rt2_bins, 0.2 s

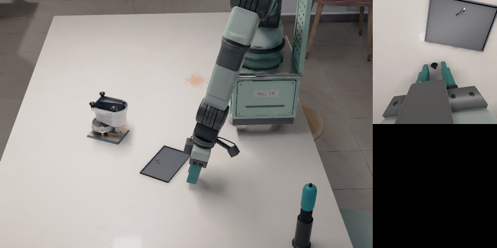R 225 327 28, 23 -4 -97, -16 -99 0, 32. Camera 282 1589 1091, -3 -82 -57, -100 4 -1

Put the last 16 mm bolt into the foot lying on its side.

0 138 119 143 117 116 102 168
